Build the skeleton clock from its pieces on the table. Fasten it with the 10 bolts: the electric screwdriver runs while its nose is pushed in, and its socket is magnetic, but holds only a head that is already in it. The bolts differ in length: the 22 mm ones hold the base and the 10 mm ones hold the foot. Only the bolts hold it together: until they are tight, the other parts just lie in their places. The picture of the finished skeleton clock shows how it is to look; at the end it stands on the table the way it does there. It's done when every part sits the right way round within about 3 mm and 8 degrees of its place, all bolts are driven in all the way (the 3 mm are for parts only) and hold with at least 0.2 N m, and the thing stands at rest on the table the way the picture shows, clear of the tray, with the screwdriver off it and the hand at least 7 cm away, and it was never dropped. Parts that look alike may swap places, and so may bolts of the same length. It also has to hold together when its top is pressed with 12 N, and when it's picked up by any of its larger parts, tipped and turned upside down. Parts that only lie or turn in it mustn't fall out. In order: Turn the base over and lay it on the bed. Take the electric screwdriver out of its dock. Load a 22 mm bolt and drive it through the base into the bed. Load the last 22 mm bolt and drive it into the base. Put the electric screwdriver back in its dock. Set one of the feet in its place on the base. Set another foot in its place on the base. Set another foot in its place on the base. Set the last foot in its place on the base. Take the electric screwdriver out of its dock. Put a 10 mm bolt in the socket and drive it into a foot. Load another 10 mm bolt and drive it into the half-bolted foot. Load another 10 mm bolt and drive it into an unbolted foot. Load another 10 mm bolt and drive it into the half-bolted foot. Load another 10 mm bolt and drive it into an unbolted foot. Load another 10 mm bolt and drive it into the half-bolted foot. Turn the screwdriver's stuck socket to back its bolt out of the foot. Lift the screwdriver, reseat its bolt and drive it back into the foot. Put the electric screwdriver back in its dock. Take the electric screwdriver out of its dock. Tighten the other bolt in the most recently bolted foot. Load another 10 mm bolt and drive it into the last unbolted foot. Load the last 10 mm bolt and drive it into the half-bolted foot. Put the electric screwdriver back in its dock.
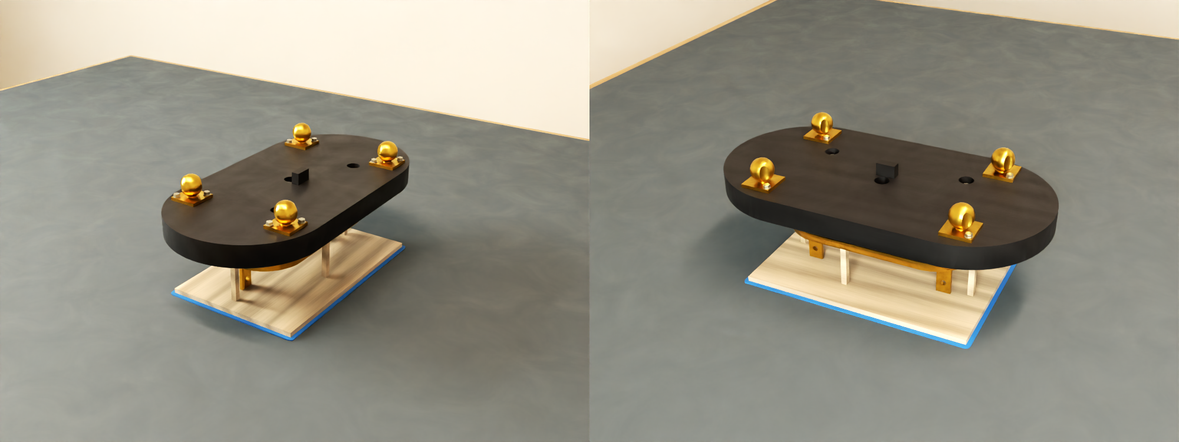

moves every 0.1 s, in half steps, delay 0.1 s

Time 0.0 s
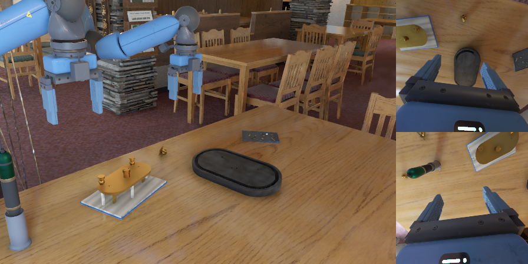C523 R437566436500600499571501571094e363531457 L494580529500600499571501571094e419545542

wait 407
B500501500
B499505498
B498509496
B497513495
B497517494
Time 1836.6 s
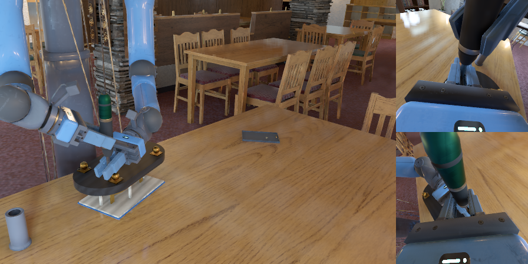C523 R450587452575552541545505411029e375569500 L445606445459529414409495542014e454572572

hold
hold
hold
hold
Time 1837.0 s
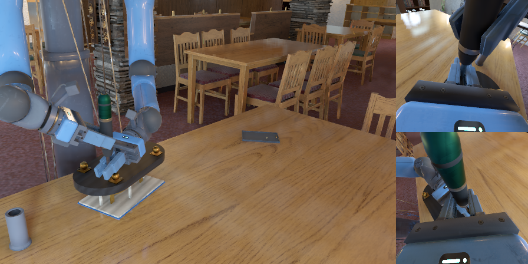C523 R450587452575552541545505411029e374569500 L445606445459529413409496541014e454573572

R500500500499500496500
hold
hold
hold
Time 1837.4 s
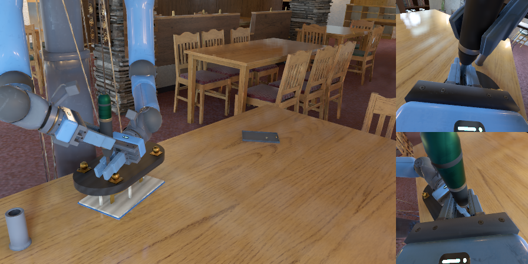C523 R450587452575552541545505411030e374569500 L445606445459529414409496542014e454572572

hold
hold
hold
hold
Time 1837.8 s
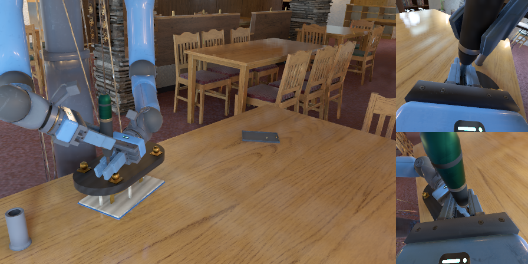C523 R450587452575552541545505411029e375569500 L445606445458529414409495542014e454572572

hold
hold
hold
hold
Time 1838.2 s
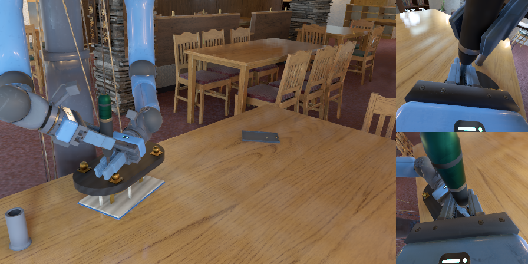C523 R450587452575552541546505411030e375569500 L445606445459529414409496542014e454572572

hold
hold
hold
hold
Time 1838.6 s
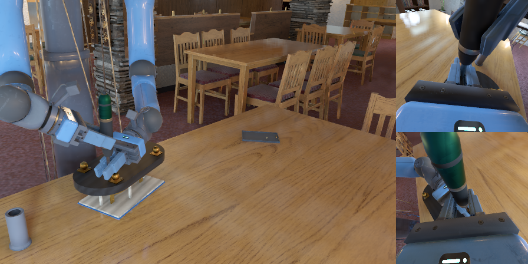C523 R450587452575552541545505411030e375569500 L445606445458529414409495542014e454572572

hold
hold
hold
hold
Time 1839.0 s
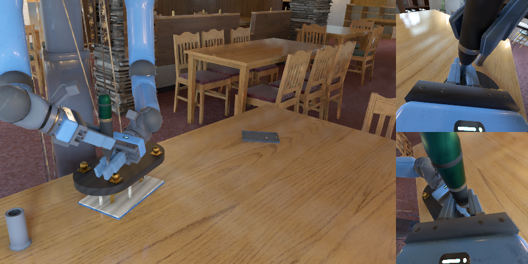C523 R450587452575552541545505411030e374569500 L445606445459529414409496542014e454573572

hold
hold
hold
hold
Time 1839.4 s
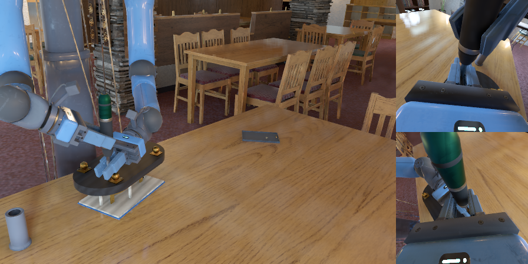C523 R450587452575551541545505411030e374569500 L445606445459529414409496542014e454572572

hold
hold
hold
hold
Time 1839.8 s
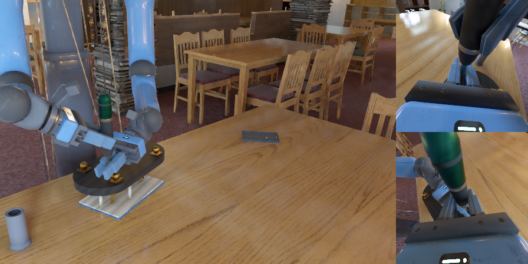C523 R450587452575552541545505411030e374569500 L445606445459529414409495542014e454572572

hold
hold
hold
hold
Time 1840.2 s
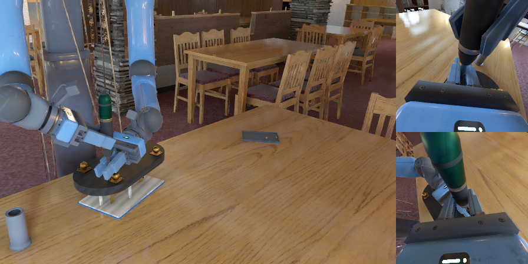C523 R450587452575552541545505411030e375569500 L445606445458529414409496542014e454572572

hold
hold
hold
hold
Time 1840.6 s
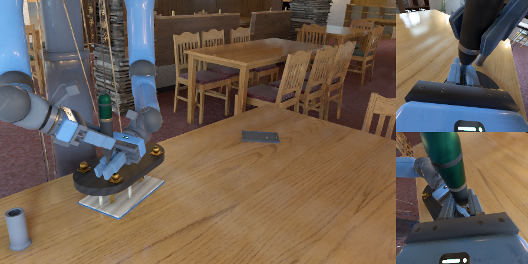C523 R450587452575552541545505411030e374569500 L445606445459529413409496542014e454572572

hold
hold
hold
hold
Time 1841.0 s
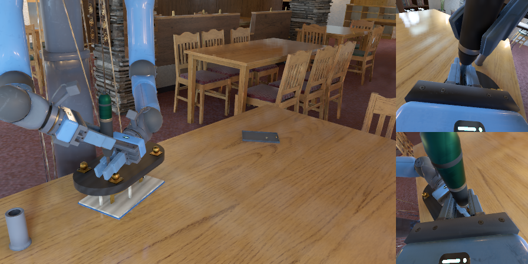C523 R450587452575552541546505411030e375569500 L445606445458529414409495542014e454572572

hold
hold
hold
hold
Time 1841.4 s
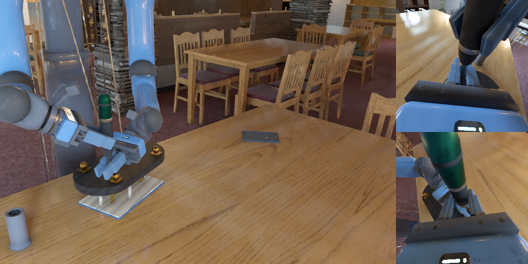C523 R450587452575551541545505411030e374569500 L445606445459529414409496542014e454572572

hold
hold
hold
hold
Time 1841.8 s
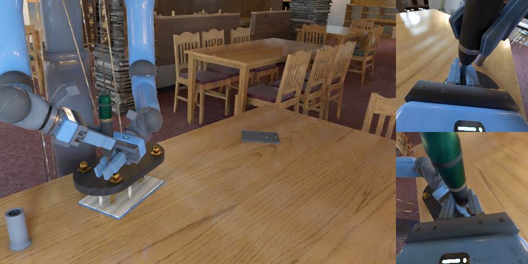C523 R450587452575552542545506411030e375569500 L445606445458529414410495542014e454572572

hold
hold
hold
hold
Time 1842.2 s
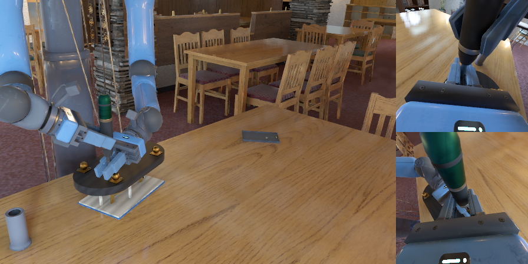C523 R450587452575552542546506411030e375569500 L445606445458529414409495542014e454572572

hold
hold
hold
hold
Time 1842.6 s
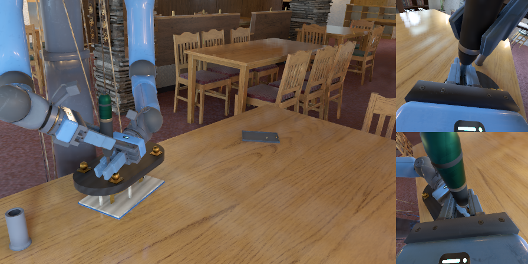C523 R450587452575552541545505411030e375569500 L445606445458529414409495542014e454572572

hold
hold
hold
hold
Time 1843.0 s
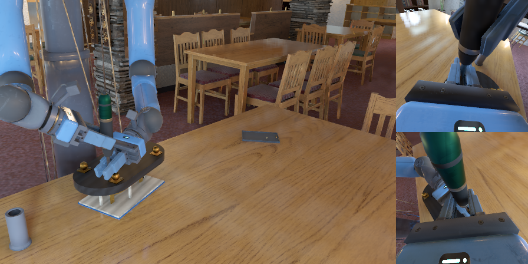C523 R450587452575552541545505411030e375569500 L445606445458529414410495542014e454572572

hold
hold
hold
hold
